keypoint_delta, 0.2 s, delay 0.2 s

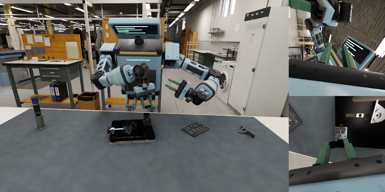R 20 355 839, 18 98 -2, -93 16 -33, 36. L 146 239 913, -90 -43 7, 43 -90 -3, 28. Base. Camera 1271, 0 33 94, 100 -1 0

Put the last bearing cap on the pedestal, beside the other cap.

R526555490450513490463495516 L500500500500500500500500500 B500500500
